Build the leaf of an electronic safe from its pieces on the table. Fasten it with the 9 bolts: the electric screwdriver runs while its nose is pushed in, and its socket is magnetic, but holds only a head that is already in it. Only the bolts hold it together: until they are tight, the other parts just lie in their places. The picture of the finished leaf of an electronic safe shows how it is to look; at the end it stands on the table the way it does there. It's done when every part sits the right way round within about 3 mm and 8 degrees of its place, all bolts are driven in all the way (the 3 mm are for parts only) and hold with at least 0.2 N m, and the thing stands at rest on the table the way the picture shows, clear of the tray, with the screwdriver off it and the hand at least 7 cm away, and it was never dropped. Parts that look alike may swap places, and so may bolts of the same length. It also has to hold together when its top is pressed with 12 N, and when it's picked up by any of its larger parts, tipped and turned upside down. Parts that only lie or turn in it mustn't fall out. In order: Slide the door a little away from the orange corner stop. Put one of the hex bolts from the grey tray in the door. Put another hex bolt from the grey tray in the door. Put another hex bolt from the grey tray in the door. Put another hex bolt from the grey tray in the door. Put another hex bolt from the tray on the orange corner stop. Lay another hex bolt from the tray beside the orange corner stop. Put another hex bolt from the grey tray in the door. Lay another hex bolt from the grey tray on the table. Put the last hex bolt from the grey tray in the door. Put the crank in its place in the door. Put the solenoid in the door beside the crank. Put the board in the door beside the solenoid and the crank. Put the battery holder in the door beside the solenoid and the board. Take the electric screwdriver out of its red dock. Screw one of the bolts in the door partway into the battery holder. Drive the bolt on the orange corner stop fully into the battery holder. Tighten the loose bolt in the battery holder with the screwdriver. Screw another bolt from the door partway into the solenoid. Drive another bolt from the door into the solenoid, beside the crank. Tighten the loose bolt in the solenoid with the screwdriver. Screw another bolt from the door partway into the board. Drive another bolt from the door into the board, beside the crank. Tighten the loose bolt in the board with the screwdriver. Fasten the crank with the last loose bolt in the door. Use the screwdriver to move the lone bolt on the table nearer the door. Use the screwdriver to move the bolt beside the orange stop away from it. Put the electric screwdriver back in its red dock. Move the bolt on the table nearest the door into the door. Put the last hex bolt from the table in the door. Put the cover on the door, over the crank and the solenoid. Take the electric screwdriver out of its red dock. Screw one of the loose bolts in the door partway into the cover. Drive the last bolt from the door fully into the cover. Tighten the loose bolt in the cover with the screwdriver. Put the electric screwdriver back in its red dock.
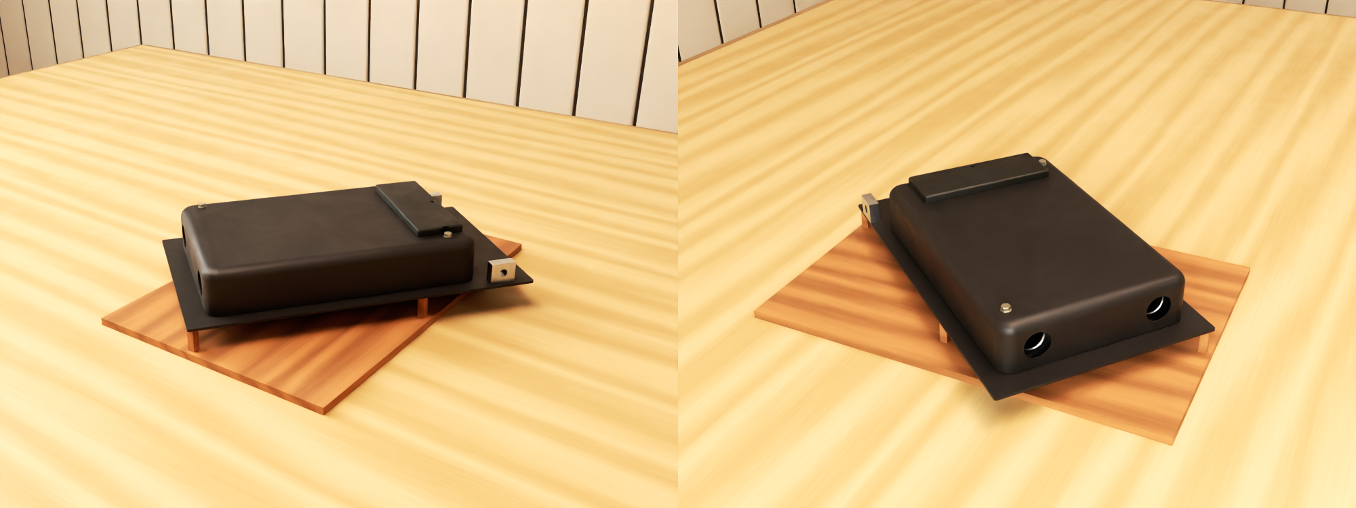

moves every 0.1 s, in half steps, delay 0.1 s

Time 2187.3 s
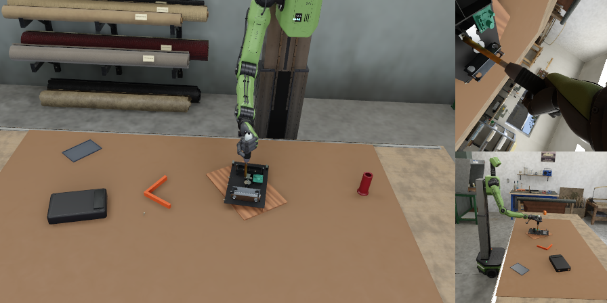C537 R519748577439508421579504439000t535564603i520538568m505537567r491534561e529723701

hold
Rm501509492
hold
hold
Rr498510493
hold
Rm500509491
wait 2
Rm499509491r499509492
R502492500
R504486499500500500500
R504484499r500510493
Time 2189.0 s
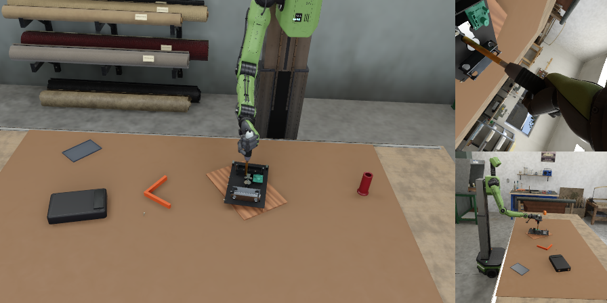C537 R520745577439508421579504439000t535564603i520538568m505537567r491534561e529723701

hold
hold
hold
hold
hold
hold
hold
hold
hold
Rm501509491
hold
hold
hold
hold
hold
Rm499509492
Rr499509492
hold
hold
hold
hold
Ri500507490
hold
hold
Rm500509491
hold
Ri501507490
hold
hold
Rr499510493
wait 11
Rm501509492
hold
hold
hold
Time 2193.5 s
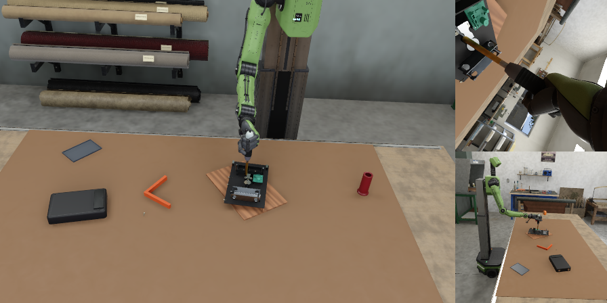C537 R520745577439508421580504439000t535564603i520538568m506537567r490534561e529723701

Rm500509492
hold
hold
hold
hold
Rm499509492
hold
hold
hold
hold
Ri501507490m500509491
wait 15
Rm501509491
hold
Rr500509492
hold
hold
hold
hold
R502478500m499509492
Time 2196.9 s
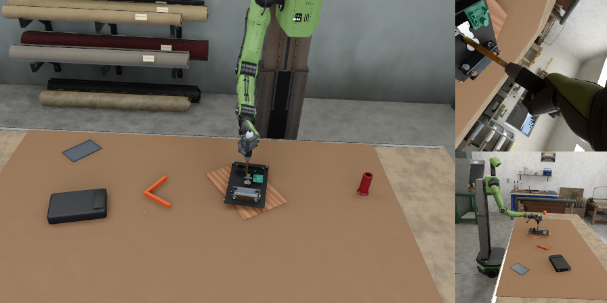C537 R520745577439508421580504439000t535564603i520538568m506537567r491534560e529723701

R501452498r499510493
R500426498
R495418503501502496500
R470446513505506485500
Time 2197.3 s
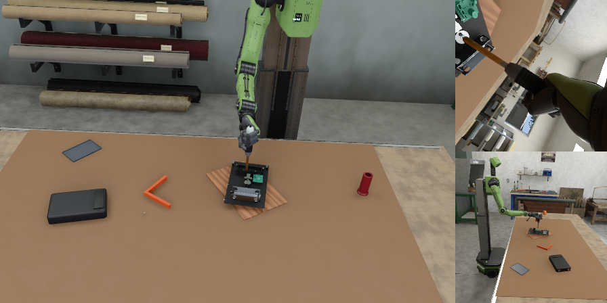C537 R520737577439508421579504439000t535564603i520538568m505537567r491534561e528723702

R440494524510510473500
R419532531511512469500
R415544532511512467500
R418548534509514467500
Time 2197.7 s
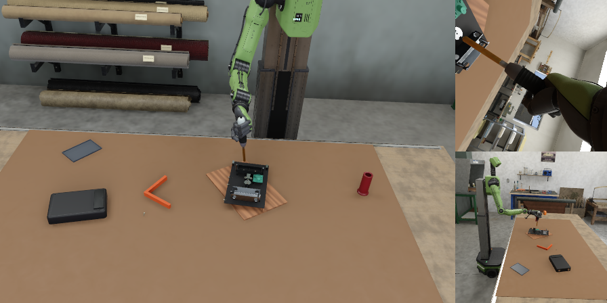C537 R507735582436524426575494434000t535564603i520538568m505537567r491534561e515722707

R422544535509514467500
R418544538509516467500
R415540540509516467500
R416538544507516468500
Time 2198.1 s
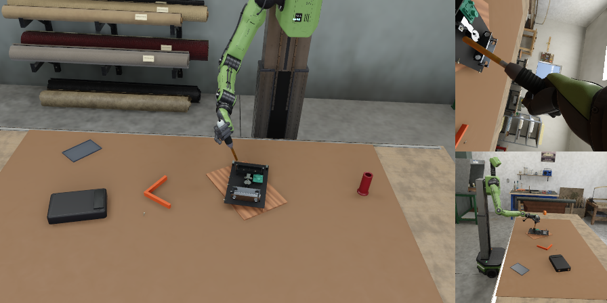C537 R490745589437542435564481425000t535564603i520538568m505537567r491534561e504718712

R418532546505518468500
R414528547504520466500
R410520546504520466500
R407514549502522467500r498510493
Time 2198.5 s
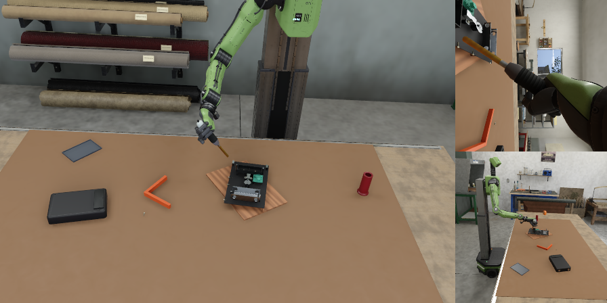C537 R475752598440557443551472418000t535564603i520538568m505537567r491534561e496714716

R406508553502522467500m500509492
R406502553500522467500
R407498551499522469500
R409488548499524469500
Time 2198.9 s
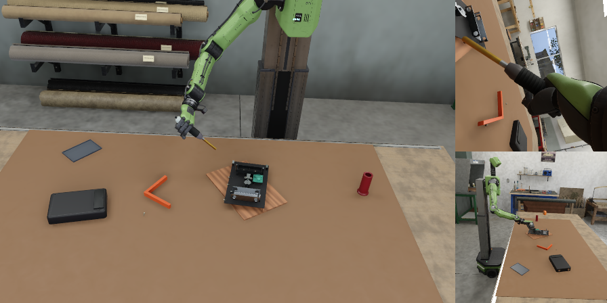C537 R453754609448572453527462412000t535564603i520538568m505537567r490535561e483704722

R410480546497524468500
R410474544495524468500r500509492
R413472541493524469500
R418464538493524471500
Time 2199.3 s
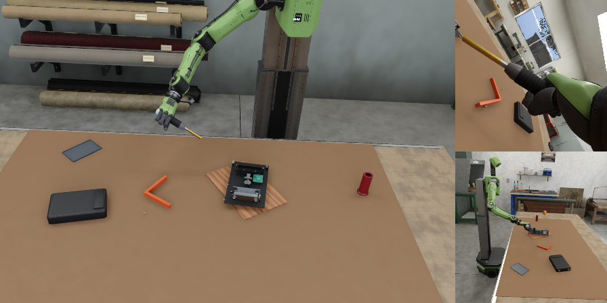C537 R437752617456580458506457410000t535564603i520538568m505537567r490534561e476697724

R424456534493524471500
R431452531492522473500
R442454526493518477500
R463468517495510487500m501509491
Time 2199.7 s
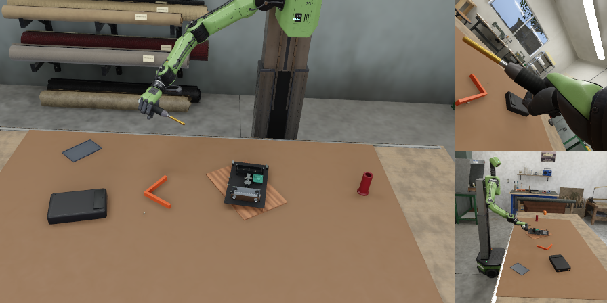C537 R421744624466585460483452414000t535564603i520538568m505537567r491534561e469686726

Rr499510493
hold
hold
Rm500509492
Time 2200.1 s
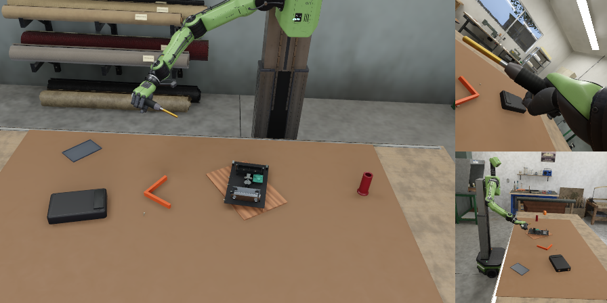C537 R416740626469586459476452416000t535564603i520538568m506537567r491534561e467682726

hold
R504498499i500507490 B500500504
R514496491 B500500516
R538494471496496501500 B500500533
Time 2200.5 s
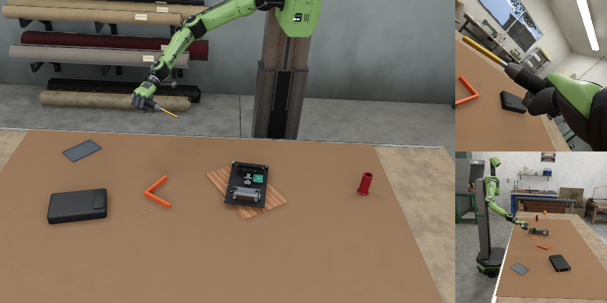C537 R418740623469586459477451416000t535564603i520538568m506537567r490534561e467683725

R567494449495490503500m499509492 B500500551
R583496442493490503500 B500500562
R579498450492492503500 B500500567
R553498470494494503500 B500500564
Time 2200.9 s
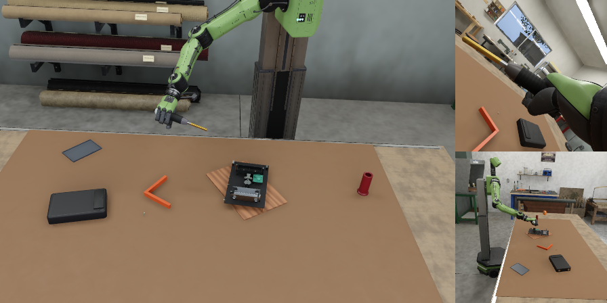C537 R457740589478583449498447415000t535564603i520538568m505537567r490535561e478690704

R518498495498498500500i501507490 B500500555
R478496516502502498500 B500500540
R441496530506506496500 B500500522
R414496539508508496500
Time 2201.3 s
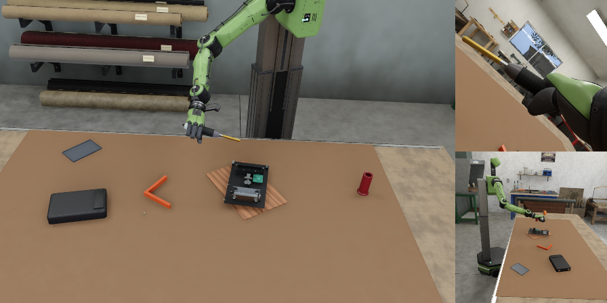C537 R476739576484583447507448415000t535564603i520538568m505537567r490535561e485689691

R409498540508508497500
R432500531506506496500
R465500517504506496500m501509491
R487498507
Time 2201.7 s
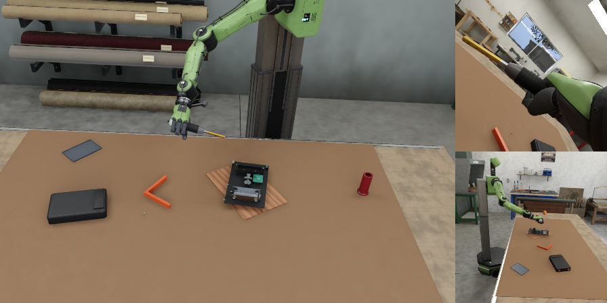C537 R462740582483586451503451413000t535564603i520538568m505537567r490535561e481683692

hold
hold
hold
hold
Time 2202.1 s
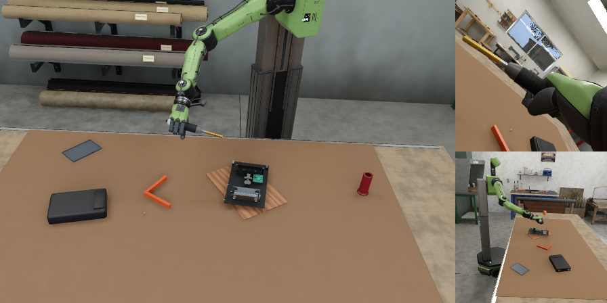C537 R461740582483586452501451413000t535564603i520538568m506537567r490534561e480682693

Rm500509492
hold
E495500
E476498
E445496
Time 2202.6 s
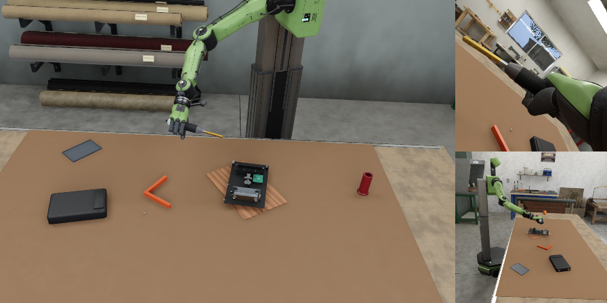C537 R461740582483586452501451413000t535564603i520538568m506537567r490534561e480682693

Rm499509492 E415494
E398492
Ri501507490 E402493
E427494
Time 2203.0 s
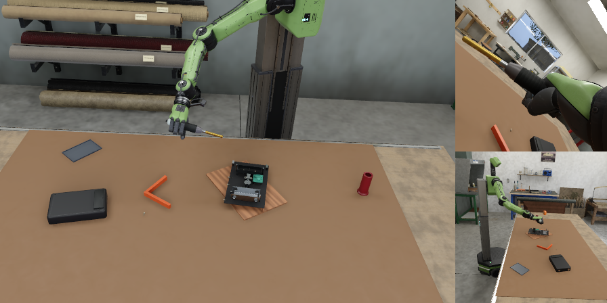C537 R461740582483586452501451413000t535564603i520538568m505537567r490535561e480682693

hold
hold
hold
Rm500509492
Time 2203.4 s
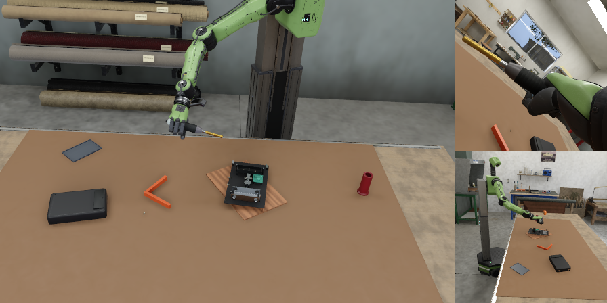C537 R461740582483586452501451413000t535564603i520538568m505537567r490535561e480682693

hold
hold
hold
hold
hold
Rm501509492
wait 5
Rm500509491
hold
Rr500509492
Rm499509492
hold
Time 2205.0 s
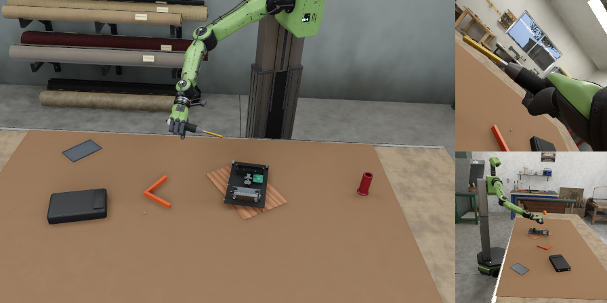C537 R461740582483586452501451413000t535564603i520538567m506537567r491534560e480682693

hold
hold
hold
Rr499510493
hold
hold
hold
Rm500509492
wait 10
Rm501509492
hold
hold
hold
Rm500509492
hold
hold
Rr498510493
Rm499509492
Ri501507491
hold
hold
Rr500510493
hold
R502500499497500499500
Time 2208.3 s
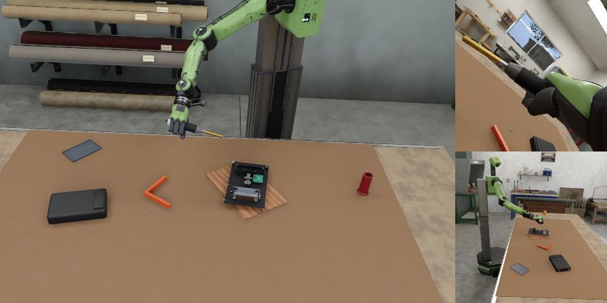C537 R461740582483586452501451413000t535564603i520538568m505537567r490535561e480682693

R506510490493498499500
R511516486491496500500
R510512488
hold
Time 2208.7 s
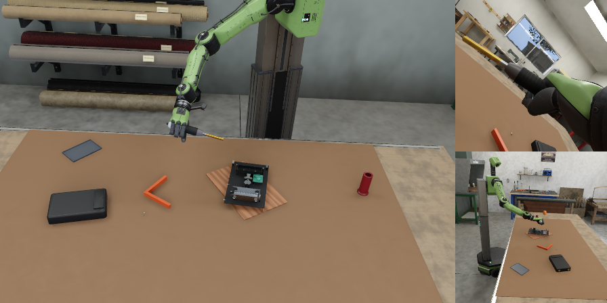C537 R462743579483584448503448415000t535564603i520538568m505537567r491535561e484688691

hold
Rm501509491
Rr499509492
R501498502
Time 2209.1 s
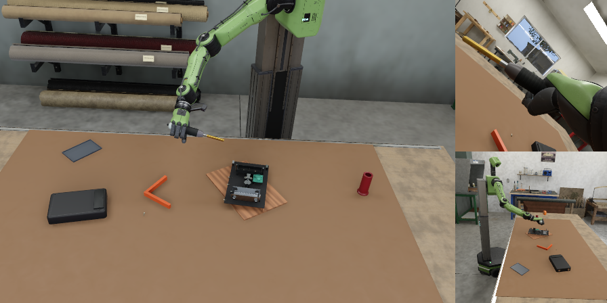C537 R462743579483583448503447415000t535564603i520538568m506537567r491535561e484688691

R501504502
R501516502e498518501
R501528502e498532501
R501538502i500507490e496542502
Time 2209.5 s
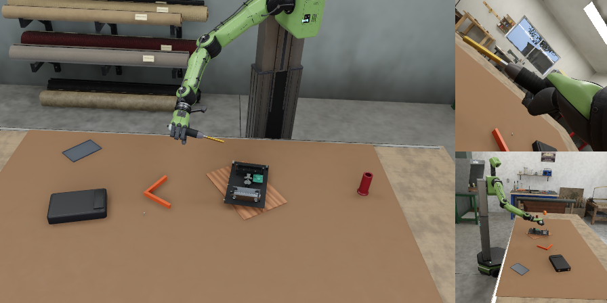C537 R462745579483583448503447415000t535564603i520538568m506537567r491534560e485689691

R500544500m499509492e498546501
R501556502e498558501
R503562501r499510493e498564501
R503566501e495572503
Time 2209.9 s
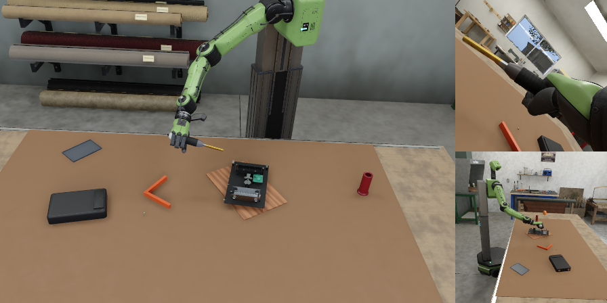C537 R462756580483583448503447415000t535564603i520538567m505537567r490534560e485699691

R500570500e490576503
R500574500e485582505
R502576499i501507490e477586507
R501574497e470588511
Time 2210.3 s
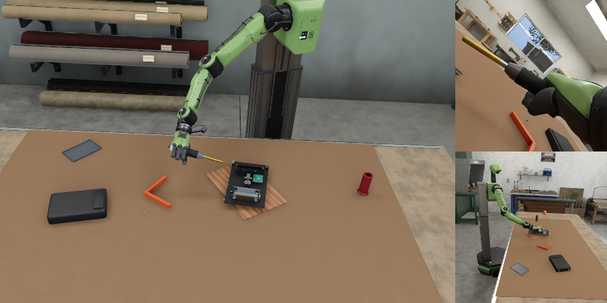C537 R463771580483583447503447415000t535564603i520538567m505537567r490534561e488713690

R498570496e462588513
R498564496e454586516
R498558496m501509492e449584519
R499552494e446580521
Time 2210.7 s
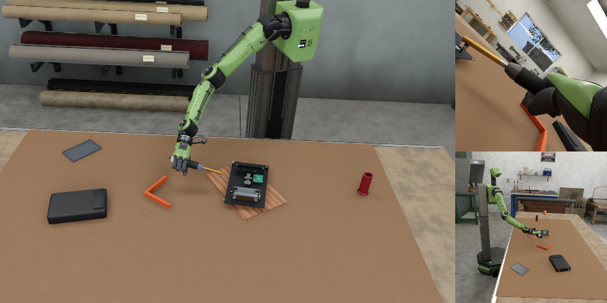C537 R463787580482583447502447415000t535564603i520538567m505537567r490534561e491729688

R499542494e444572522
R499530494e442560523
R497520495e444548522
Re451534518
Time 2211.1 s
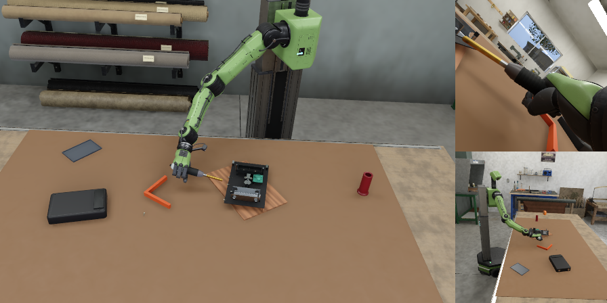C537 R463794580482583447503447415000t535564603i520538567m506537567r490534561e489737689

Re459520516
Re468512512
Rm499509492
hold
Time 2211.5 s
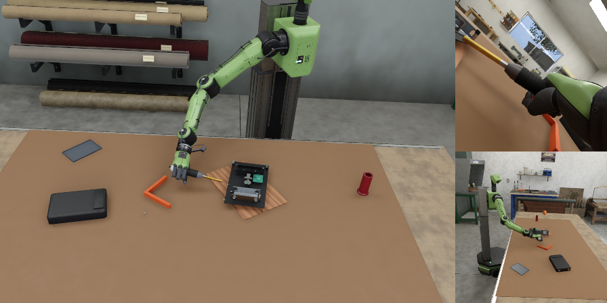C537 R462795579483584448503447415000t535564603i520538567m506537567r490534561e484740691

hold
hold
hold
Ri501507491
Rr500510493
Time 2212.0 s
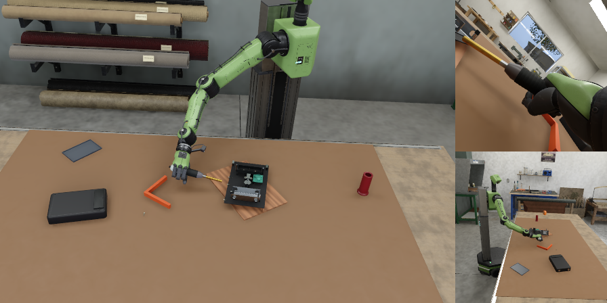C537 R462794579483583448503447415000t535564603i520538568m505537567r491535561e484740691

hold
hold
Rm500509492
hold
hold
hold
hold
Rm501509492
Rr499509493
hold
Ri501507490
Rm500509492
hold
hold
hold
Rm499509492
hold
hold
Rr499509492
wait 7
Rr499510493
hold
hold
Rm500509491
hold
hold
hold
hold
Rm501509492
hold
hold
hold
hold
Rm500509492
Ri500507490
hold
Rm499509492
hold
hold
Ri501507490
hold
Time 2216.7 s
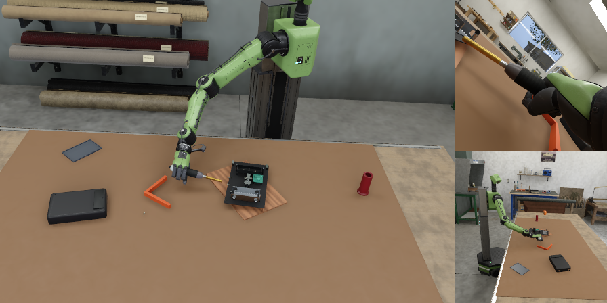C537 R462795579483583448503447415000t535564603i520538568m505537567r490534561e484740691

hold
hold
hold
hold
hold
Rm501509492
hold
hold
hold
hold
hold
hold
Ri501507490m500509492
hold
hold
hold
Rm499509492
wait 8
Rm500509491
hold
hold
hold
Rm501509492
hold
hold
hold
hold
hold
Rm500509492
Rr500509492
hold
hold
Rm499509492
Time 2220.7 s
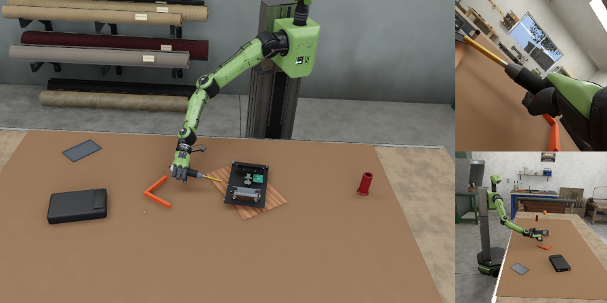C537 R462795579483583448503447415000t535564603i520538567m506537567r491534560e484740691

hold
Rr499510493
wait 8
Rm500509492
hold
hold
hold
hold
hold
hold
Rm501509492
hold
hold
hold
hold
hold
Rm499509492r498510493
hold
R504498503
R506502504
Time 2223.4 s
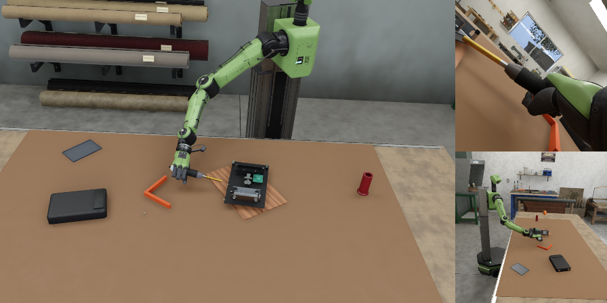C537 R462795579483583448503447415000t535564603i520538568m505537567r490534561e484740691

R510506502503500501500
R513506503r500510493
R513506503
R511504504502500499500
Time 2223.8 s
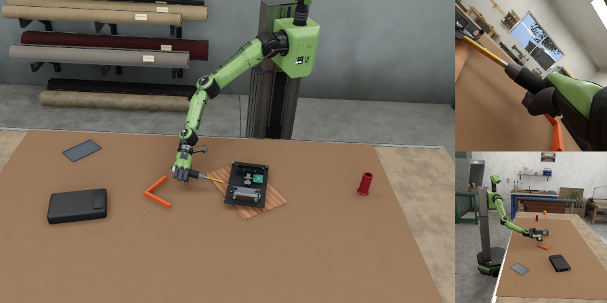C537 R464796579483584448503448415000t535564603i520538568m505537567r490535561e485741691

R509504504502500499500
R506502504
R504502504502500499500
Rm501509492
